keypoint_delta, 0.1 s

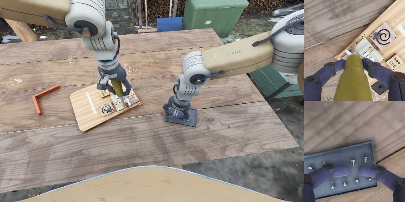R 106 558 276, -6 100 3, -89 -6 45, 12, tips 0 -15 129, 0 14 130. L -132 417 310, 0 100 -1, -98 0 19, 22, tips 0 19 146, 0 -20 146. Base. Head 0 57. Camera 575, 0 84 54, 100 0 0

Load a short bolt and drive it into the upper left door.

R500500500496500502504500498t500500500i500500500 L501500498515501498485501503t500470485i500544471
